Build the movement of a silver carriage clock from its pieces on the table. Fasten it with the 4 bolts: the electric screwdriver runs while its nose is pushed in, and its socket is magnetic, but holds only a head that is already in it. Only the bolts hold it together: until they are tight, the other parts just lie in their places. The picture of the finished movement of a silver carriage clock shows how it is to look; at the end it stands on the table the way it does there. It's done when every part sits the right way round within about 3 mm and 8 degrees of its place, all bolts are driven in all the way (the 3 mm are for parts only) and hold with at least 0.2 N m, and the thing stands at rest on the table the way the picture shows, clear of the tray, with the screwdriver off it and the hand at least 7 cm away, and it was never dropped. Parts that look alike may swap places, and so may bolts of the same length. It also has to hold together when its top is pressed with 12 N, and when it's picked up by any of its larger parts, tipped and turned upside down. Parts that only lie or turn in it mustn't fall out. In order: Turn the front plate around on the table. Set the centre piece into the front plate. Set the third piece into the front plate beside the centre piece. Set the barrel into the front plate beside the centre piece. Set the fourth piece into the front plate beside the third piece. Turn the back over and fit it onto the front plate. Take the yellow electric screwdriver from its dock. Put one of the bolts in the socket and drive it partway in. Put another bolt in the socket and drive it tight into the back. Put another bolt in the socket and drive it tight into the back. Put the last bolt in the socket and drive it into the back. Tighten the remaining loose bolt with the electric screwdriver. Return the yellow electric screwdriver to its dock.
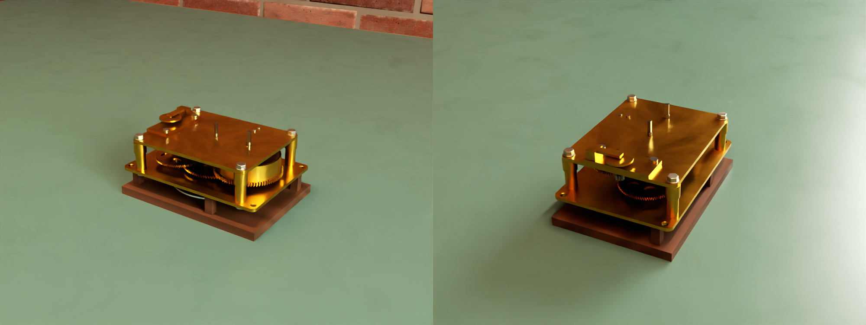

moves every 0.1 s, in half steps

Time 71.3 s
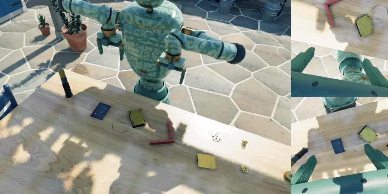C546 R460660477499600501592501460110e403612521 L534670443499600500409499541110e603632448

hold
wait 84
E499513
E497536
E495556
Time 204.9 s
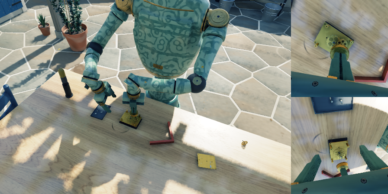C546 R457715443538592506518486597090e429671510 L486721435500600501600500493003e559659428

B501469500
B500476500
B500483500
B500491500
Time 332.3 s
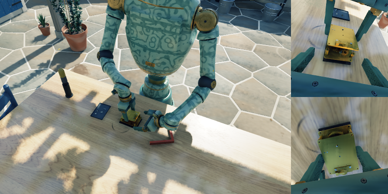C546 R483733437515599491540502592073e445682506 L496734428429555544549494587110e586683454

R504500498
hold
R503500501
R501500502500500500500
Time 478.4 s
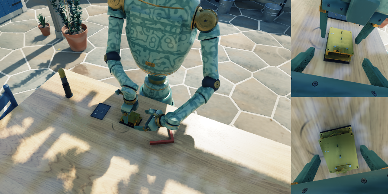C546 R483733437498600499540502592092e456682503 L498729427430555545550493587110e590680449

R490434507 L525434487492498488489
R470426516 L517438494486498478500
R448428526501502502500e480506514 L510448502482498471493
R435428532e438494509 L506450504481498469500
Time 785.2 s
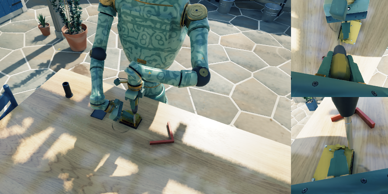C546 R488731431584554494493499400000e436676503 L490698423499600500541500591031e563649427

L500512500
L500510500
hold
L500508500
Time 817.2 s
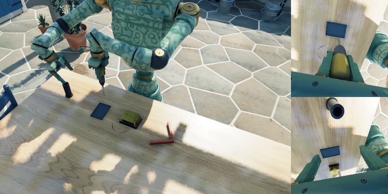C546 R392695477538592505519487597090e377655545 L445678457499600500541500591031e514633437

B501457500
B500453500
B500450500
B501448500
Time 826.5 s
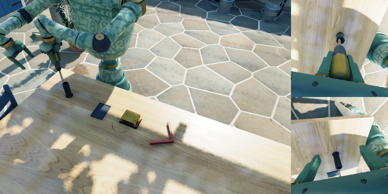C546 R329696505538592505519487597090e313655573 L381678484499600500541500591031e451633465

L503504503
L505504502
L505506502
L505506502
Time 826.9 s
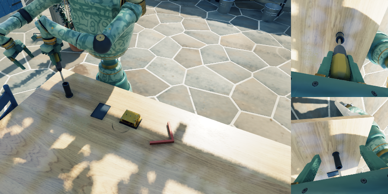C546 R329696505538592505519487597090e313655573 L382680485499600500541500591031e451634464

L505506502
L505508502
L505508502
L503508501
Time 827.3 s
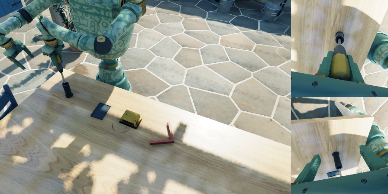C546 R329696505538592505519487597090e313655573 L383682485499600500541500591031e452636464

L501508502
L501508502
L501508502
L502508499
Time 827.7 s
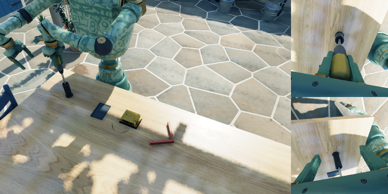C546 R329696505538592505519487597090e313655573 L383684485499600500541500591031e452637465

L502508499
L501508502
L501508502
L501506502
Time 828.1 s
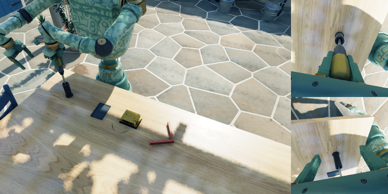C546 R329696505538592505519487597090e313655573 L383687485499600500541500591031e453639465

L501504502
L501502502
hold
hold
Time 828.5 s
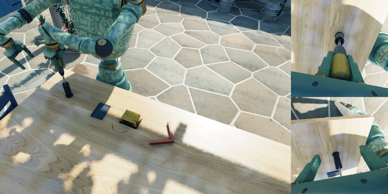C546 R329696505538592505519487597090e313655573 L383688485499600500541500591031e453640466

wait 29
L500500500
L500504500
L501510502
L503522501
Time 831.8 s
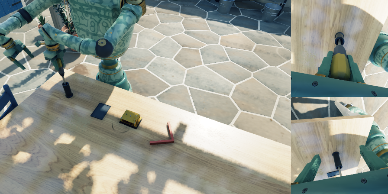C546 R329696505538592505519487597090e313655573 L383690485499600500541500591031e453641466

L503536501
L502546499
L500550500e506542517
L501546502
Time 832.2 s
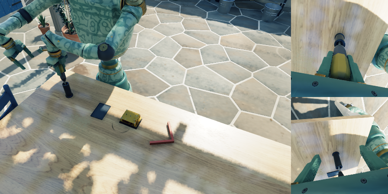C546 R329696505538592505519487597090e313655573 L383700485499600500541500591031e454648468

L501542502500500500500
L501530502
L503522501
L502514499
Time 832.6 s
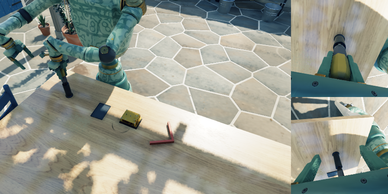C546 R329696505538592505519487597090e313655573 L383707485499600500541500591031e454653471

L500510500
L500506500
hold
hold
L500502500
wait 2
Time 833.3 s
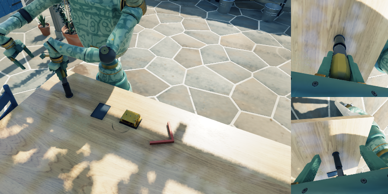C546 R329695505538592505519487597090e313655573 L383708485499600501541500591031e454653472

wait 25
L502504499500500500519
hold
L500502500
hold
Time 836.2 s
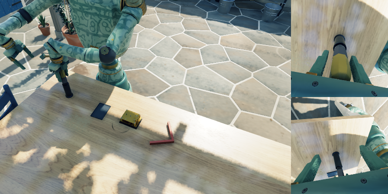C546 R329696505538592505519487597090e313655573 L383709485499600501541500591050e454654472

hold
L501492502
L501484502
L500468500
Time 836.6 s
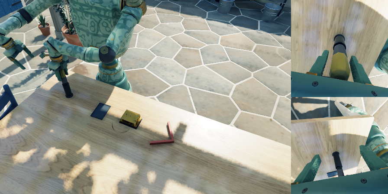C546 R329696505538592505519487597090e313655573 L383706485499600501541500591050e454653471

L500452500
L500434500
L502424499
L500424500
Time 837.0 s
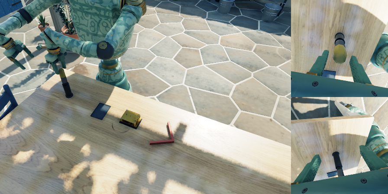C546 R329696505538592505519487597090e313655573 L383692485499600501541500591050e453645467

L501434502
L501452502e494472492
L501472502
L501486502
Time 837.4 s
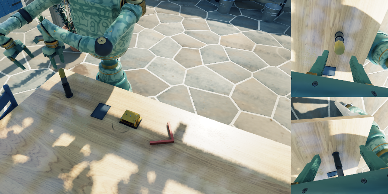C546 R329696505538592505519487597090e313655573 L383684485499600501541500591050e452638465

L500494500
hold
hold
hold
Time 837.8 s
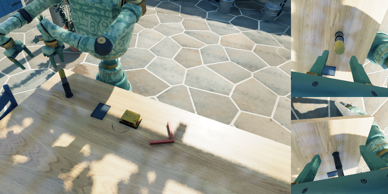C546 R329696505538592505519487597090e313655573 L383683485499600501541500591050e452637465

hold
hold
hold
hold
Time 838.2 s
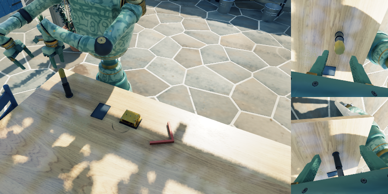C546 R329696505538592505519487597090e313655573 L383683485499600501541500591050e452637465

done
